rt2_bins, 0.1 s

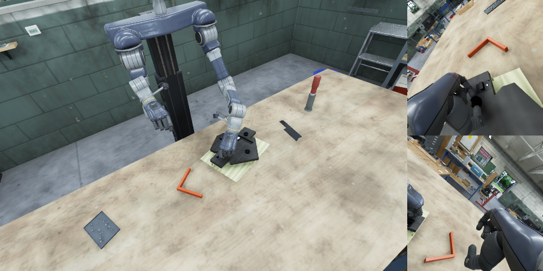R 442 -229 278, 33 0 -95, 94 8 33, 21, tips 17 22 107, 17 71 108, 6 44 74, -10 40 66, -21 40 60. L 540 -9 56, -3 0 -100, -51 86 2, 11, tips 18 -28 107, 18 -64 108, 6 -44 64, -10 -42 57, -22 -41 52. Base. Camera 1101 -364 829, -67 30 -68, 51 85 -12

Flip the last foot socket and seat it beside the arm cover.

0 128 128 128 128 128 128 198 128 128 128 128 128 128 128 128 128 128 128 128 128 128 128 128 128 128 128 128 128 255 128 128 128 128 128 128 128 128 128 128 128 128 128 128 128 128 128 128
